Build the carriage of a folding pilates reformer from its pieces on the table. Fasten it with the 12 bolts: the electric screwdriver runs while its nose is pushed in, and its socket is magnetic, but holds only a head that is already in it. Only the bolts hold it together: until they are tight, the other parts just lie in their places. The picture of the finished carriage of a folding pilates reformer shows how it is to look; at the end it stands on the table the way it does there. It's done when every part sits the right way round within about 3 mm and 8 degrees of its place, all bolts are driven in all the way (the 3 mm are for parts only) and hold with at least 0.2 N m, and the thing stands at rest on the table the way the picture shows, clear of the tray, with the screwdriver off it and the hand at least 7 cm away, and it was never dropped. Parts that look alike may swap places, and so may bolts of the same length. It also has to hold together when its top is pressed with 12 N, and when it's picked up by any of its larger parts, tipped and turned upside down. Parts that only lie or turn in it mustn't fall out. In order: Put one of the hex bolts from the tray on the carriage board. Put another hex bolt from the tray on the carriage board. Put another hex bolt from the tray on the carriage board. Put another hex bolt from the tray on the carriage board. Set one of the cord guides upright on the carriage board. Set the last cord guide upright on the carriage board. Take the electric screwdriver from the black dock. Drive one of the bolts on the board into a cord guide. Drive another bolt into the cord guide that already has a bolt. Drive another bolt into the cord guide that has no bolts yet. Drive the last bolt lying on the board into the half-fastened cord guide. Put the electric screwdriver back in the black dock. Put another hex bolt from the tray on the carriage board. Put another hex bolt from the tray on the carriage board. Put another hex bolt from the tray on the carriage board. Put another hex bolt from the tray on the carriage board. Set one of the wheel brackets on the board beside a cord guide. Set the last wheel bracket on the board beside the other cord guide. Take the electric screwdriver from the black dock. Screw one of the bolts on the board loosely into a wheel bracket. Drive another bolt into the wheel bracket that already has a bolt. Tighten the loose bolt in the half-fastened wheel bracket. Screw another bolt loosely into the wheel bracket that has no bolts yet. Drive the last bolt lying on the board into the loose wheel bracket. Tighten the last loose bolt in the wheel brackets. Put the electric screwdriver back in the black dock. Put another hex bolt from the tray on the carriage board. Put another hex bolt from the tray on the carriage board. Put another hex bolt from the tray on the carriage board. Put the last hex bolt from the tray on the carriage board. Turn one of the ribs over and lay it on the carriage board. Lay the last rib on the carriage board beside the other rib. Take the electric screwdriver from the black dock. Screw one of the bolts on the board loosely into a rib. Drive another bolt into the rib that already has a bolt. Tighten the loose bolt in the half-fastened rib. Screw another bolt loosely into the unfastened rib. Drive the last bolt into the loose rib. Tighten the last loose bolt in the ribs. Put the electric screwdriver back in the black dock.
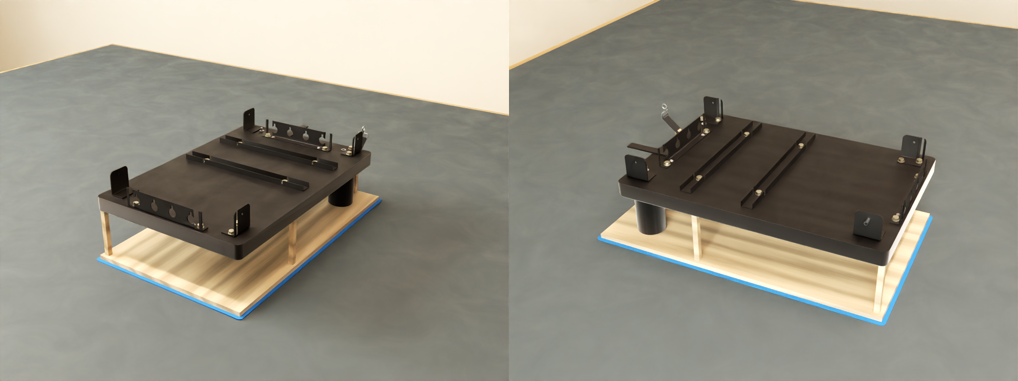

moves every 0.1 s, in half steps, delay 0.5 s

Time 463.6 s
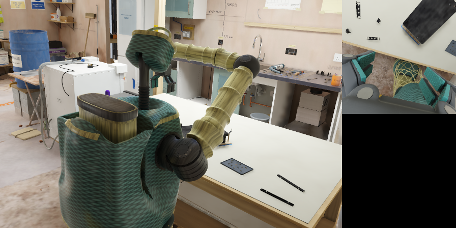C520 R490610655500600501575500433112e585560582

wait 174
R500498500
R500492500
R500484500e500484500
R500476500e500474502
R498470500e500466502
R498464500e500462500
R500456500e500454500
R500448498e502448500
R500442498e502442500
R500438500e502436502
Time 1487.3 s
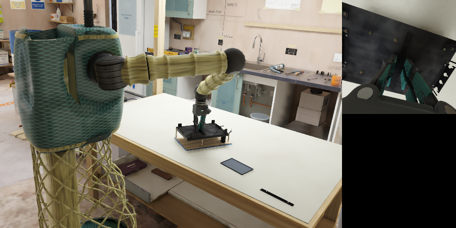C520 R547673680500600500407501463026e567552578

R498492500
hold
hold
hold
hold
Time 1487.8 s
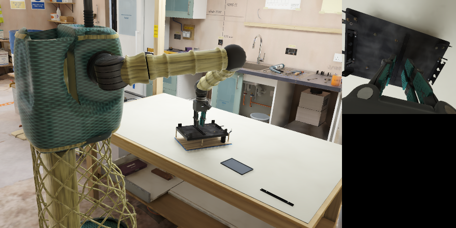C520 R547666680501600501407501463026e567548576

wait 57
Re492468518
Re482440536
Re477430542
Re473434542
Re469436544
Re469440546
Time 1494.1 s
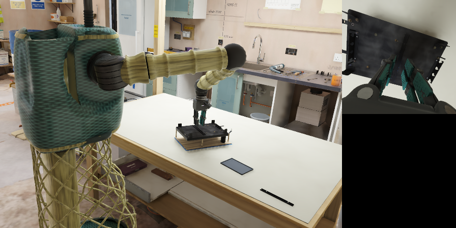C520 R547665679500600501407500463026e567545578

Re467442548
Re463446550
Re461452549
Re461456547
hold
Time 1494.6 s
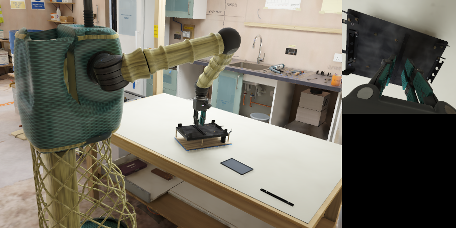C520 R547665679500600501407501463026e559527590

Re492492510
hold
hold
hold
hold
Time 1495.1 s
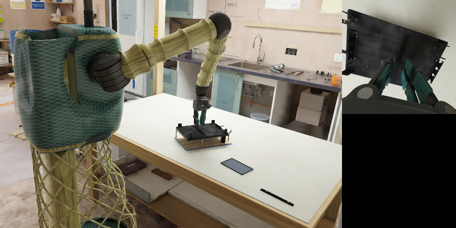C520 R547665679500600500407501463026e550516601

hold
hold
hold
R504500492500504500500
R512502480500512500500
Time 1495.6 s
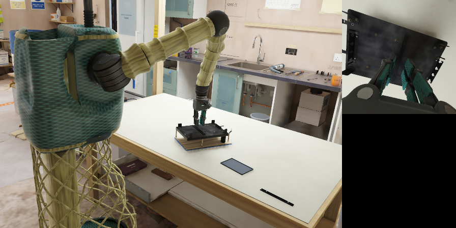C520 R547665679500600500407500463026e550515602

R522504462500522500500
R531506444500532500504
R541506427500540500500e506480464
R547508413500546500497
R549508409500550500500
R549510411498550500500e505486458
R549510415498548500500
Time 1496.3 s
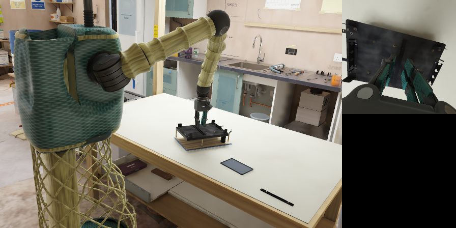C520 R550666673500600500403500475026e551513597

R549510417498548500500
R547508417500548500500e506490464
R547508413500550500500
R547504413498548500505
R547504411498548500500
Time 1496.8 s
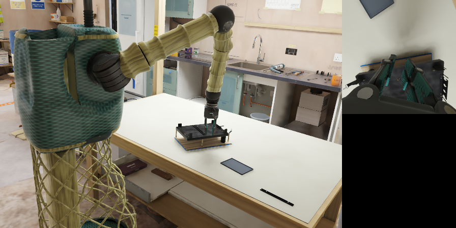C520 R563668649500600500402500520027e553509584

R547506415500548498500
R547510417500550498500e504500464
R547512415498550500500
R547512413498548500500
R547510413500548500500e507506458
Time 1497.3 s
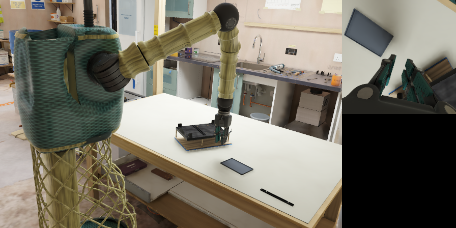C520 R576670625500600500421500562033e555507571

R547510413500550500503
R549508415498550500500
R549508417498548500500
R547508417498548498495
R547508417498548498500
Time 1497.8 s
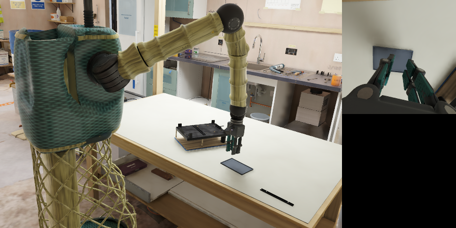C520 R589673601500600500459500591032e557508557

R549506419500548500500e503520438
R547508415500548500500
R547510413500548498500e501526434
R549510413498550498500e501530428
R547510417498548500500
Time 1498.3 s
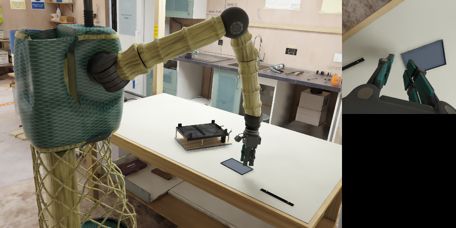C520 R602676578500600500505500600029e558512543

R545510423500544500500e499534444
R537514438500536498500
R527516452500528498500
R516512474498516500500
R506508490498508500500
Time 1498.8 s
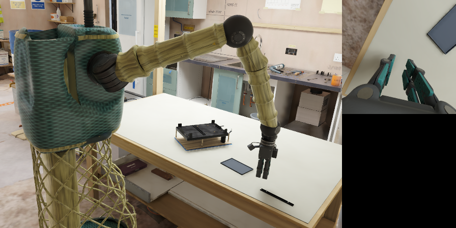C520 R616679554500600500550500586030e559520524

R500502500
hold
hold
hold
hold
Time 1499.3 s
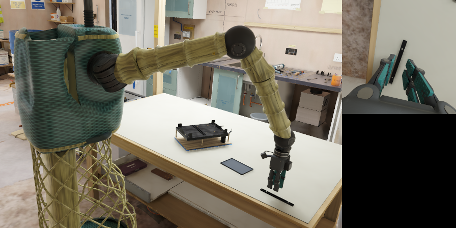C520 R624683540499600500571501570030e559527518

hold
hold
hold
hold
hold
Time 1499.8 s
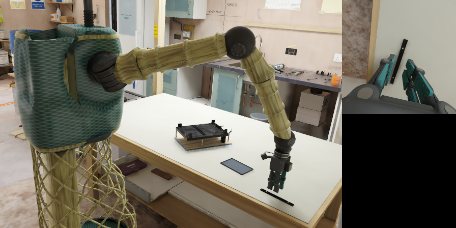C520 R624683540500600500572500570030e559526518

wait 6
R500502500500500500503
R502506498
R502514496500500500496
R504522494
R506528492500500500492
R508530492
R504526494500502498500
R500516498e502516488
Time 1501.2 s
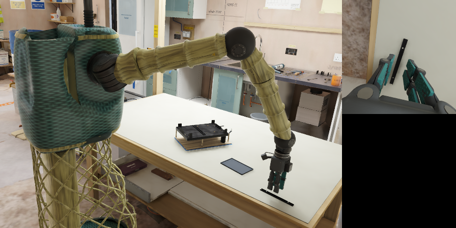C520 R624684540500600500572500570033e560528518

hold
R498500500
hold
hold
hold
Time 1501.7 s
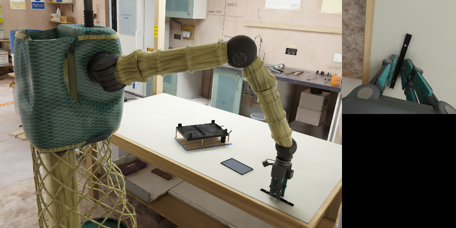C520 R626692538500600500572500569023e561535516

hold
hold
hold
hold
R498500500
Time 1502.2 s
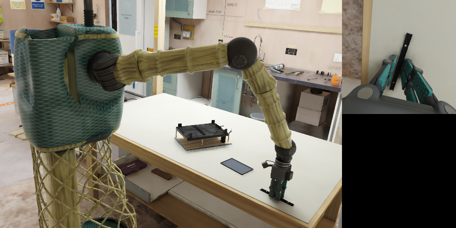C520 R626693538500600500572500569023e561535516

R498502500
hold
R500502500
R500502502
R498504502
R498498500
hold
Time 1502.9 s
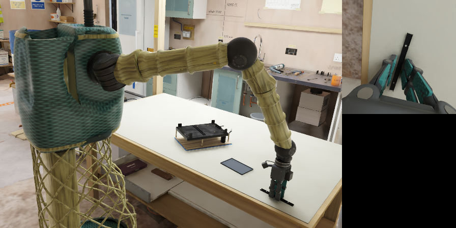C520 R625693537500600500572500569023e561536516

hold
hold
hold
hold
hold
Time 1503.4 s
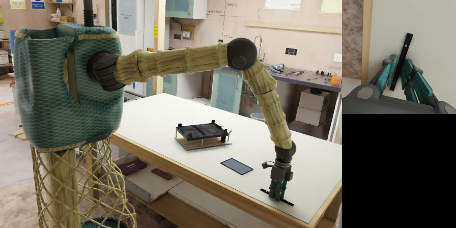C520 R625693537500600500572500569023e561536516

hold
R500498502500500500484
hold
hold
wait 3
R498500500500500500504
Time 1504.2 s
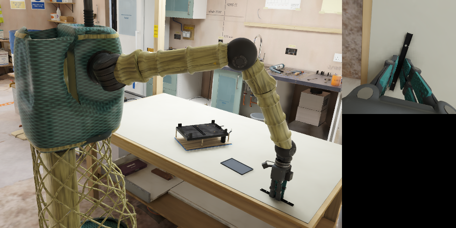C520 R626693537500600500572500569011e561536516

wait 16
R500496502
R500494502
R498488502
R498480502
R498472504500496500500
R496468506500494500500
R492458514500486500500
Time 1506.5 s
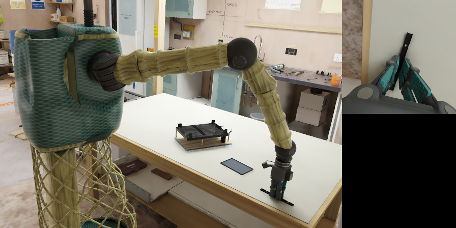C520 R626693537500600500572500569012e561536516

R488448524498474500500
R482434536498462500500
R477424544500454502500
R475418546500448502500e474446488
R477420546500448502500
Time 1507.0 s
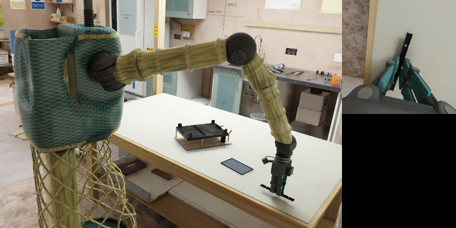C520 R625685539500600500568499573012e559529514

R477432554500450502500
R475448562500454502500
R473468572500458500500
R467484582500462500500
R461494589500466500500e511486550
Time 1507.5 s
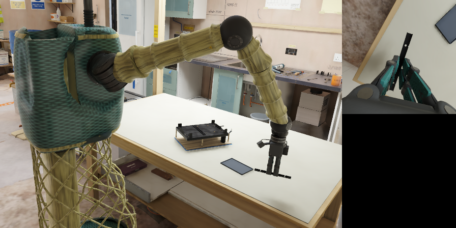C520 R619665550500600500531500595012e553515511

R459498589500468500500
R459498589500468500500
R459498591502470500500
R459500591502470502500
R459500593500468502500e511498560
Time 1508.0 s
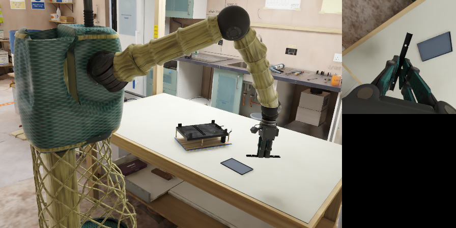C520 R611657571500600500492500600012e552509518

R459500593500468500500
R459498591502468500500
R461498589502468500500
R461500587502468500500
R459502589500468500500e503502564
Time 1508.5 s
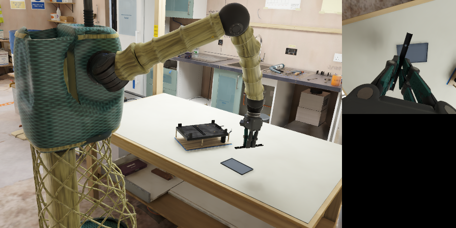C520 R601657596500600499462501593012e555507534

R459502587500470500500
R457498589502470500500
R457496589502468500500
R459498589500468500500e499508564
R459498591500468500500
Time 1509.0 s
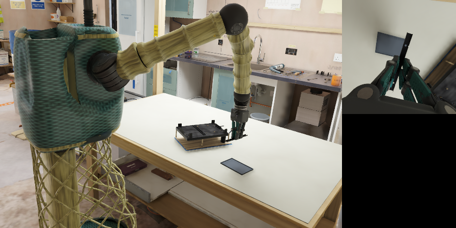C520 R590657621500600499436501576012e557508551

R459498593502468500500
R461498593502468500500e497516562
R463502584500466500500
R467506578500464500500
R469510570502458502500
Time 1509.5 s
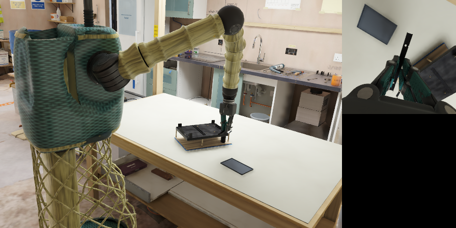C520 R579657646501600499416501554012e557510568

R473512562502454500500
R477516552502450500500e502530536
R479520550500448500500
R481522544500450500500
R483524540502454500500
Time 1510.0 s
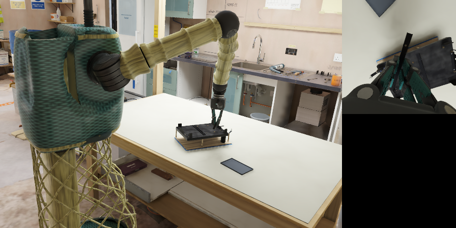C520 R569658669500600499402500521012e557517583

R484524530502464500500
R488524522500474500500
R494518512500486500500
R498514504502494500500
R502506502
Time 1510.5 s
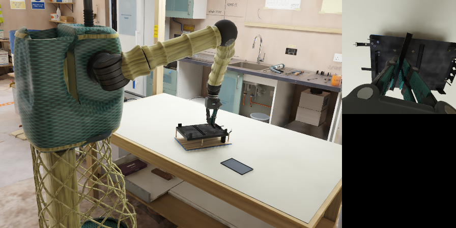C520 R564664682500600500403500474012e558526592

hold
hold
R498500500
hold
hold
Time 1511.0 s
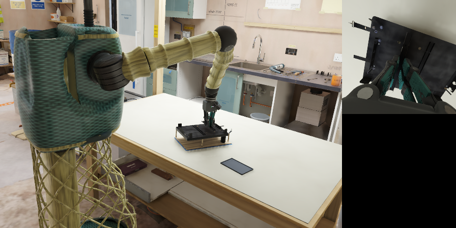C520 R563668685500600500408500462012e559531595

hold
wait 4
R500502500
R500506500
R500512500
R500516500
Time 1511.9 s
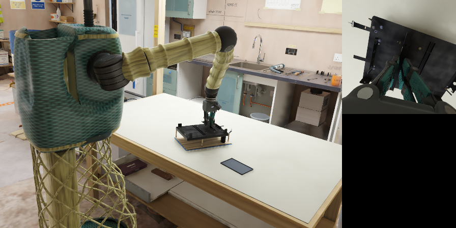C520 R563669685500600500408500462012e559531595

R500516500
R500512502
R500506502
hold
hold
hold
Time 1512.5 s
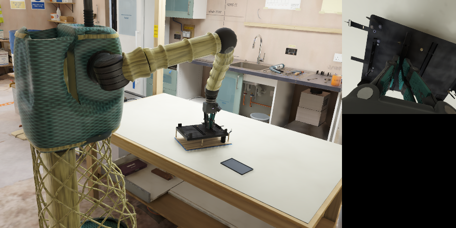C520 R563672685500600500408500462012e559534596

R498500500
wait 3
R500500500
R500502498
R498504498
R498504500
hold
R500502500
R500502500
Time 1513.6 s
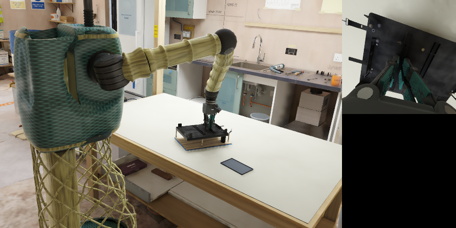C520 R563673685500600500408500462012e559534596

R500504500
R498500500
hold
hold
hold
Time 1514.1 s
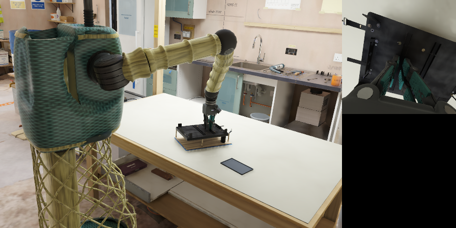C520 R563674685500600500408500462012e559535596

hold
hold
hold
hold
R500500500500502500514
R500500500500502500510
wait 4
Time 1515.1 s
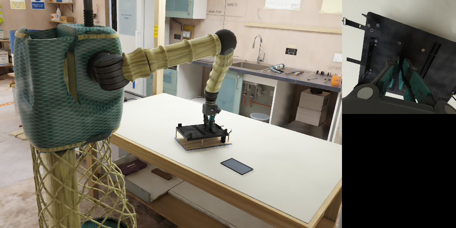C520 R563674685500600500407500462021e559535597

R500498502
R500492502
R498486500500500500505
R498478500
R500474500
R500472500
R500474500
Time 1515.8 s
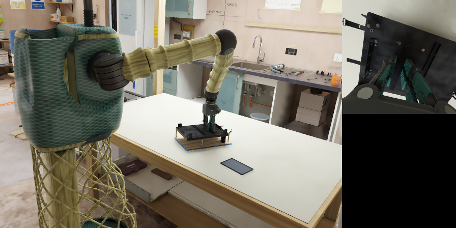C520 R563674685500600500407500463022e559535596

R500480500
R500488500
hold
hold
hold
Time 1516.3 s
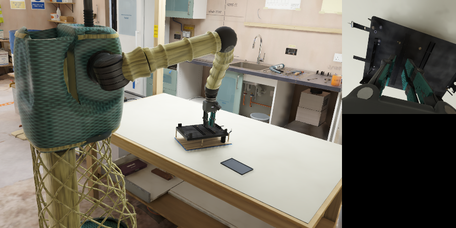C520 R562667685500600500407500463027e559530594

hold
hold
hold
hold
hold
hold
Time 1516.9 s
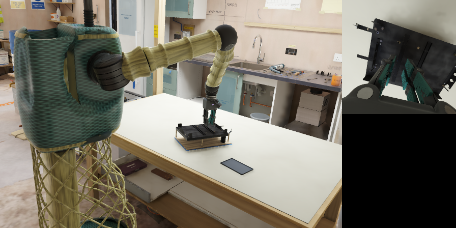C520 R563665685500600500407500463027e559529594

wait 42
R498500502 B500500503
R494500510500498500500 B500500511
R484500526500494500500 B500500521
R475500540500492500500 B500500530
R471500546498492500500 B500500539
R467498544498492500500 B500500547
R467500540500492500500 B500500555
R466500536502494500500e480502534 B500500562
R466500530500494500500 B500500567
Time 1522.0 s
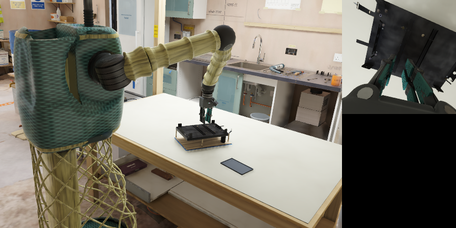C520 R554665700500600501411500454027e557531607

R468498526500494500500 B500500572
R472498520500496498500 B500500576
R478498514502496498500 B500500579
R482500508502496500500 B500500579
R490500504 B500500579
